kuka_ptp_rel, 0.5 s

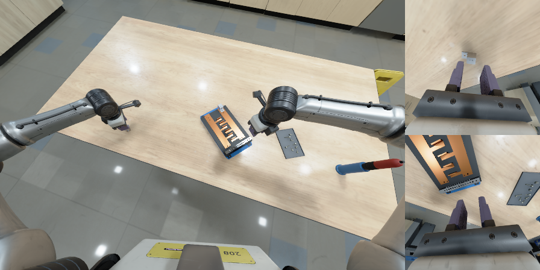R joints 95 48 -105 120 87 -78 46, 440 -201 159, 0 0 -100, 44 -90 0, 27. L joints 79 64 -99 106 74 -78 -18, 476 392 74, 1 13 -99, -89 -45 -7, 36. Torso joints 284. Base. Camera 216 3 647, 36 2 -93, 5 -100 0

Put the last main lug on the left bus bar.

L: PTP_REL {A1 -3.85, A2 0.92, A3 4.11, A4 -2.09, A5 1.75, A6 1.71, A7 31.91}
